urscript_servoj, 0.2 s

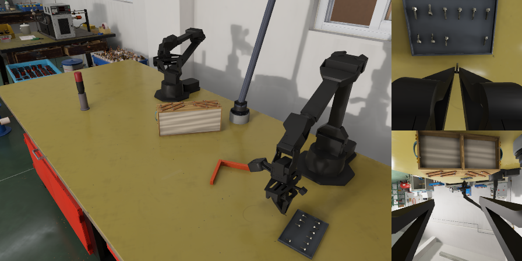R joints 12 -60 158 72 55 -88, 197 -277 222, 35 88 -32, -93 37 -2, 66. L joints -2 7 118 -9 54 -82, 409 511 49, 4 13 -99, 99 9 5, 6. Camera 1002 781 664, -58 -64 -50, -74 67 1
servoj([0.2117, -1.0479, 2.7577, 1.2636, 0.9671, -1.5319]) # right
rq_move(0) # right
servoj([-0.0421, 0.1139, 2.0540, -0.1619, 0.9347, -1.4295]) # left
rq_move(231) # left

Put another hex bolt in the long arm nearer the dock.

servoj([0.0309, 0.0724, 2.0721, -0.0820, 0.9343, -1.4093]) # left
rq_move(255) # left
